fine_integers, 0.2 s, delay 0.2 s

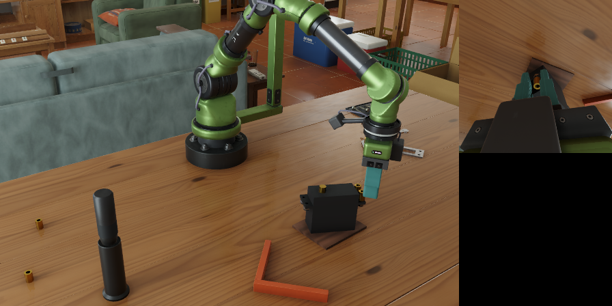R 473 78 105, -2 1 -100, 61 -79 -2, 18. Camera 1062 -653 647, -74 49 -46, 55 84 0
47261,7831,10500,-29639,-10040,273,1797

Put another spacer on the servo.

44198,3002,13570,-30134,-8423,238,2397
